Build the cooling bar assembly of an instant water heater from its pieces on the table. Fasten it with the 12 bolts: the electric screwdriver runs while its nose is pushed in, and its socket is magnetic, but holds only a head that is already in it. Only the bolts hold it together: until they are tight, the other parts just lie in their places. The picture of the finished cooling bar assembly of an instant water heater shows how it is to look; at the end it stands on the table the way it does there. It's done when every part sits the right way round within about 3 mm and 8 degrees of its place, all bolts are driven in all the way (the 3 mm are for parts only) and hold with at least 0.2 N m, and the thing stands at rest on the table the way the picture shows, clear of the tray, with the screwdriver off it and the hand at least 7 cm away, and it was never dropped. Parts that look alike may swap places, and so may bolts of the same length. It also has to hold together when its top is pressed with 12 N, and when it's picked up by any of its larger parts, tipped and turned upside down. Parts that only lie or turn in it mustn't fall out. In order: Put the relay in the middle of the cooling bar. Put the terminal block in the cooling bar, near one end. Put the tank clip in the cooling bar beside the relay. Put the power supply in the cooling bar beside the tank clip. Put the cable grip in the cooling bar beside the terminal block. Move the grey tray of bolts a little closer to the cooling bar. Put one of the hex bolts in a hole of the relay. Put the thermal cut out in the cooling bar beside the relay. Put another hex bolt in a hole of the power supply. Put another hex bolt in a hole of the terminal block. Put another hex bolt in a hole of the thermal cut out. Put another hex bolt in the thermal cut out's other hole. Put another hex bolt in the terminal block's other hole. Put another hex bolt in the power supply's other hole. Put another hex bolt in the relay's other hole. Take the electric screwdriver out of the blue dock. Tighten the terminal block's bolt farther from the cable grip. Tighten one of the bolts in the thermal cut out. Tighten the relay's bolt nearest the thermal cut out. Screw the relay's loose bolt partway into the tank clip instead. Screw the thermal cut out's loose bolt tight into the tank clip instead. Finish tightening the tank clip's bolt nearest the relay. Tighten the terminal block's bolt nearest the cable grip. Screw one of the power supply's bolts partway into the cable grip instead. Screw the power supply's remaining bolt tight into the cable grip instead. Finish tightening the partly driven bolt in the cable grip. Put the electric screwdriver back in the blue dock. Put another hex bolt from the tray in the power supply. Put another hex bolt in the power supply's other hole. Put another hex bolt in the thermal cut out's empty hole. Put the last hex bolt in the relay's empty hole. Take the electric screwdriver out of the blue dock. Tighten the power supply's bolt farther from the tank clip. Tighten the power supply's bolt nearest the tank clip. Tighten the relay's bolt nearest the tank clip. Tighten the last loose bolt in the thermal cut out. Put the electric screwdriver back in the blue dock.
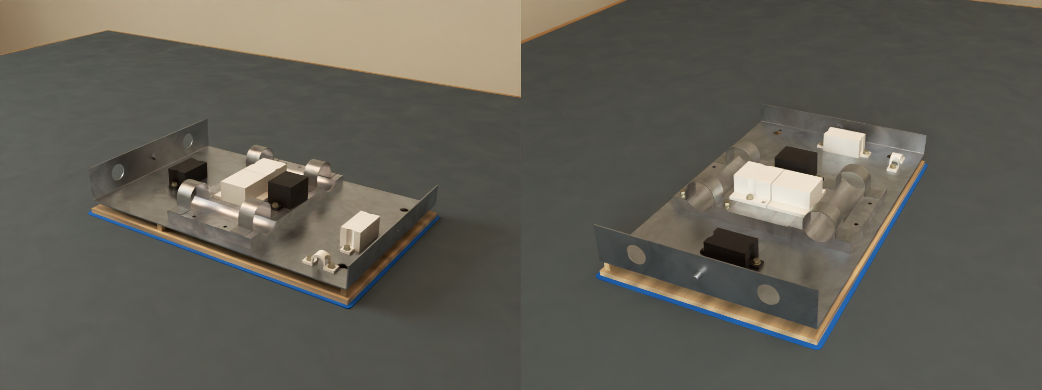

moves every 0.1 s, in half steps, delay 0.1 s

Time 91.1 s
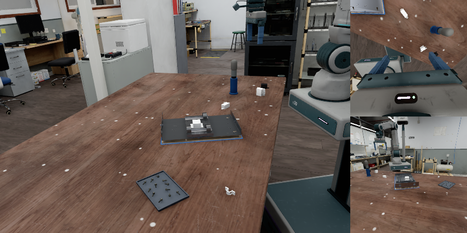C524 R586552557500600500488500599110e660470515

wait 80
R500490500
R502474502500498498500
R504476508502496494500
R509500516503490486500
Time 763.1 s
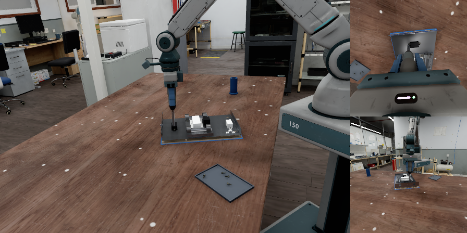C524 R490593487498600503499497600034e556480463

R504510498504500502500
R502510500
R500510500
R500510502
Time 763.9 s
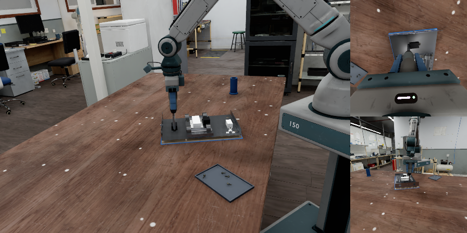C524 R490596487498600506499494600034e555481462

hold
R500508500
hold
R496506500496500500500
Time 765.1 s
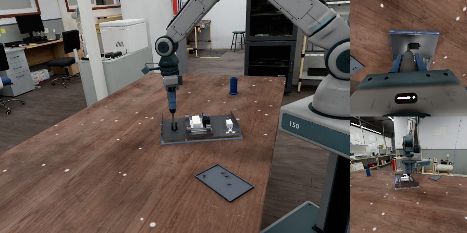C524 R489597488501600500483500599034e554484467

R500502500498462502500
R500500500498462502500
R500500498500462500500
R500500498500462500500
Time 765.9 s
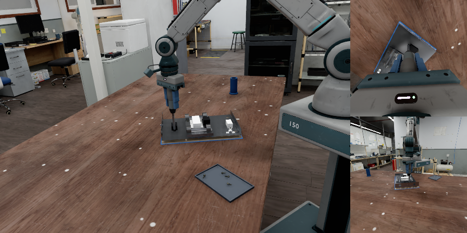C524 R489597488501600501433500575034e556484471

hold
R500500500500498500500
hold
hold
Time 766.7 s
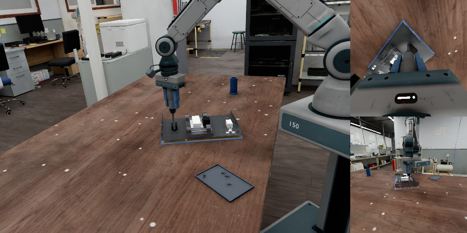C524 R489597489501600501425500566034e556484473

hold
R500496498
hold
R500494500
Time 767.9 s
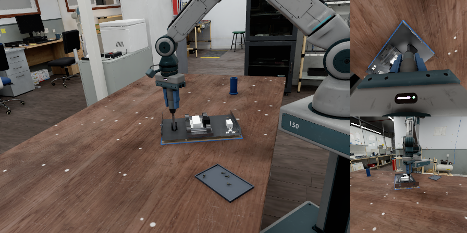C524 R489597488501600501425500566034e556484472

R500500500498496502500
R502500502498490502500
R502500500498480502500
R500500500500470500500
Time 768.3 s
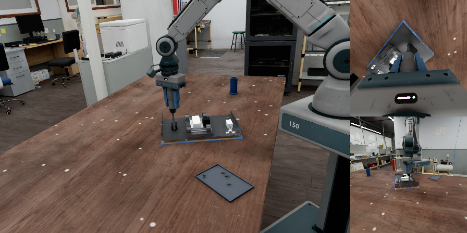C524 R489597489500600500423500564034e557484473

R500500500500466500500
R500500500500464500500
R502500500500464500500
R502500500500464500500
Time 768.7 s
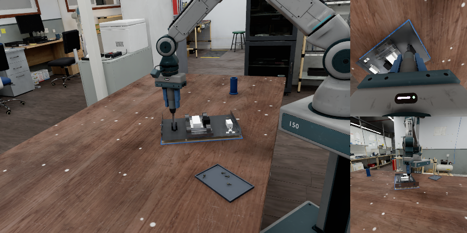C524 R489597489500600501410500544034e558485475

R502500500498464500500
R500500500498464500500
R500500500500464500500
R500500498500464500500
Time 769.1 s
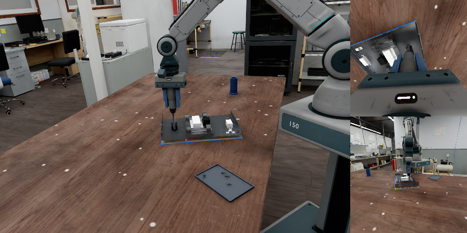C524 R489597489500600500402500519034e559485478

R500500500500464500500
R500500500500464500500
R500500500500464500500
R502500500500466500500
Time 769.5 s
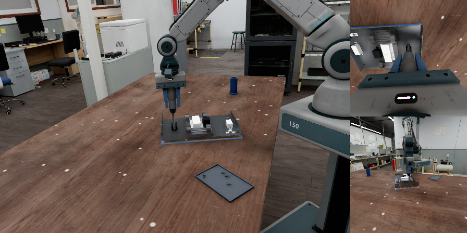C524 R489597489500600501400500492034e560486480

R502500500500470500500
R502500500500476498500
R500500500500488498500
hold
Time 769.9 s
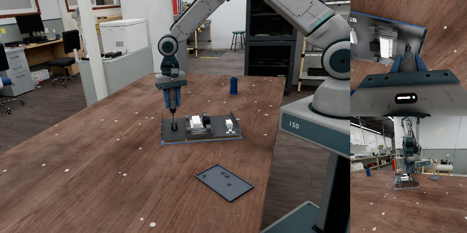C524 R489597489499600501405500470034e561486482

hold
hold
hold
hold
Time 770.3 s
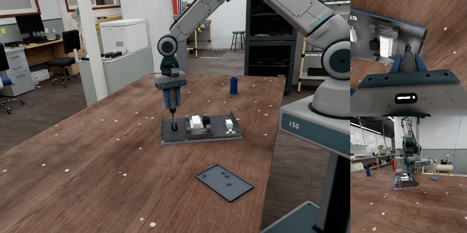C524 R489597489499600500405500468034e561487482

hold
R502498498
R502496498
hold
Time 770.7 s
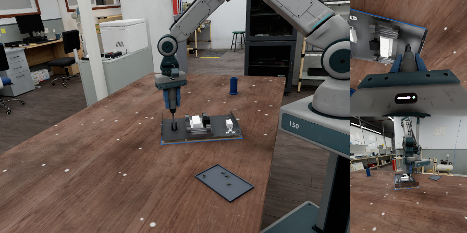C524 R489597489499600501405500469034e561486482

R500496500
R500494500
R500498500
hold
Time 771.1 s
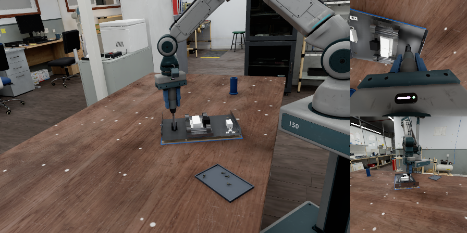C524 R489597489500600500405500469034e561486482

hold
hold
hold
hold
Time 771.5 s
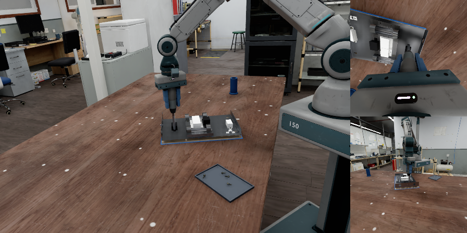C524 R489597489500600501405500469034e561486482

hold
hold
hold
R502494500
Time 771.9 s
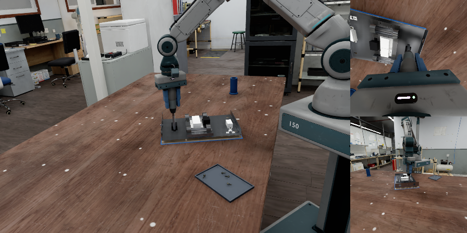C524 R489597489500600501405500469034e560486482

R500490500
R500490500500510500500
R500494500500524500500
R500498500500534500500
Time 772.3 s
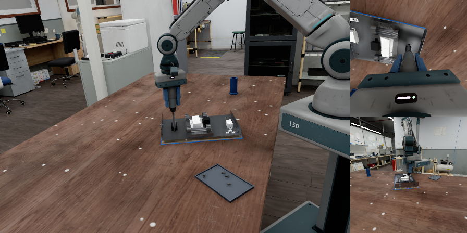C524 R489596489500600500404500474034e561486482

R500498500500536500500
R500498500500538500500
R500498500500538500500
R500498500500538500500
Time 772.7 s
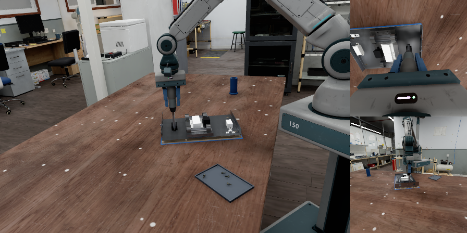C524 R489596489500600500400500500034e560485479

R500498500500538500500
R500498500500538500500
R500498498500538500500
R502498500500538500500
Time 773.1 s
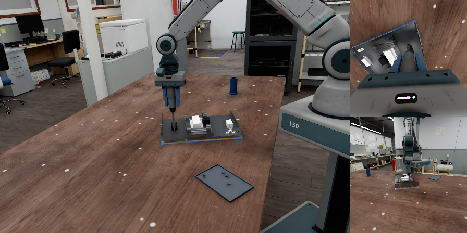C524 R489596489500600500404500528034e559484477

R502498500500536500500
R500498500500538500500
R500498500500538500500
R500498498500538500500
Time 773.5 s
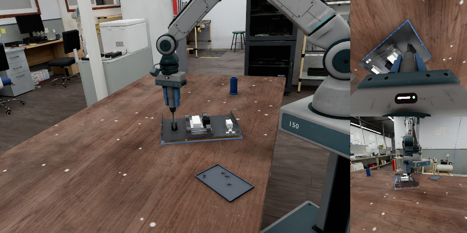C524 R489596489500600500416500554034e558484474

R502498500500538500500
R500498500500538500500
R500498500500538500500
R500498500500538500500
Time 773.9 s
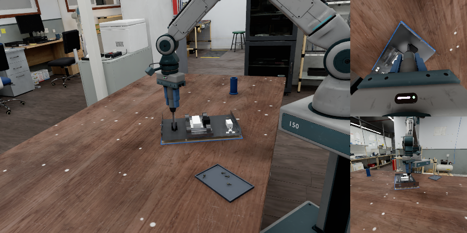C524 R489596489500600500434500575034e557483471

R500498500500538500500
R500498500500536500500
R500498500500536500500
R500498500500538500500
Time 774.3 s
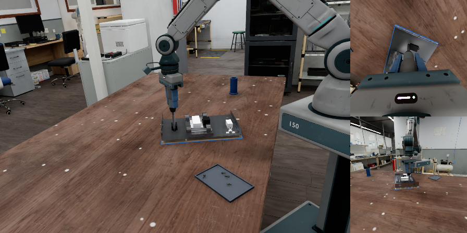C524 R489596489500600500457500590034e556483469

R500498500500538500500
R500496500502538500500
R500496498500538500500
R500498498500538500500
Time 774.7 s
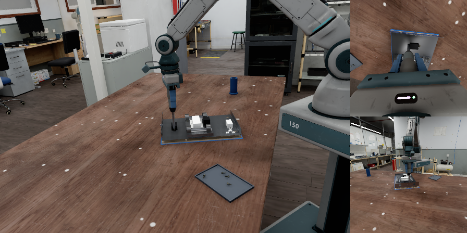C524 R489596489500600500485500599034e555483466

R500498500500538498500
R500498500500536498500
R500498498500532500500
R500500500500522500500
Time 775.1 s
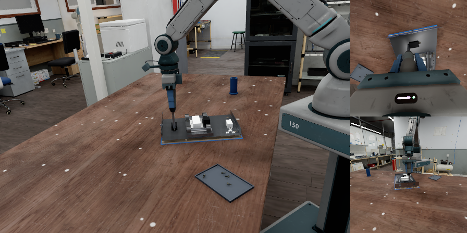C524 R489596488501600500512500599034e553483463

R500502500500510500500
R500504500
R502506500
R502504500500492500500
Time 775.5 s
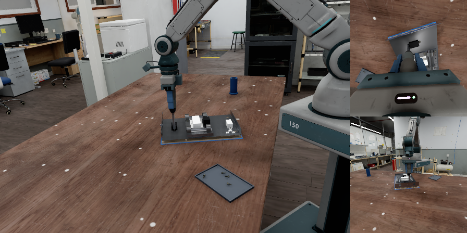C524 R489596488501600500519500598034e553483462

R500500500500480500500
R500500500500468500500
R500500500500464500500
R500500500500462500500
